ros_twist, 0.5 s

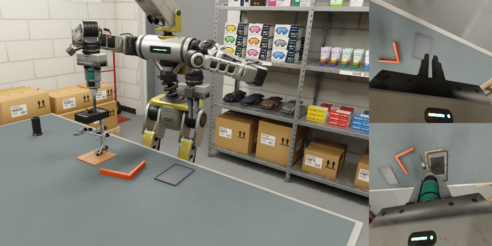R 518 -49 326, 1 -1 -100, 0 -100 1, 34. L 399 330 233, 0 1 -100, 0 100 1, 10. Base. Camera 1419 835 595, -83 -44 -33, -48 88 2

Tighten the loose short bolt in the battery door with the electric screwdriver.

right_twist: {linear: {x: -0.001, y: -0.005, z: -0.002}, angular: {x: 0.00, y: 0.00, z: 0.00}}
right_gripper: {position: 0.000}
left_twist: {linear: {x: 0.000, y: 0.000, z: 0.000}, angular: {x: 0.00, y: 0.00, z: 0.00}}
left_gripper: {position: 0.010}
cmd_vel: {linear: {x: 0.000, y: 0.000}, angular: {z: 0.000}}
